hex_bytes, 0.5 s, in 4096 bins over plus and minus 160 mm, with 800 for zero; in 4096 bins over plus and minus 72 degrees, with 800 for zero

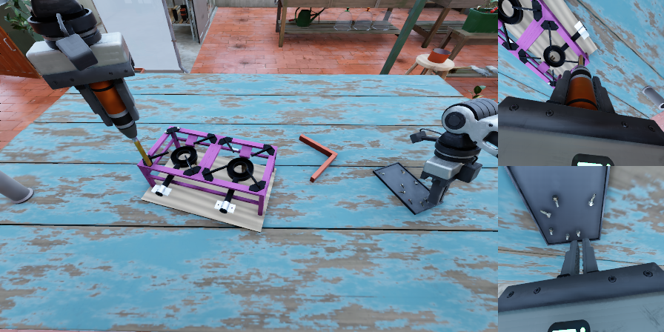R 465 434 263, 17 94 -30, 88 -1 48, 7. L -234 222 308, 1 100 0, -93 1 -36, 34. Base. Head 0 50. Camera 465, 0 77 64, 100 0 0

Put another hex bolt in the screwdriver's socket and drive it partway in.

83D8038867FF7E27DFEC07E67FB6A2800800800C77800800800800800
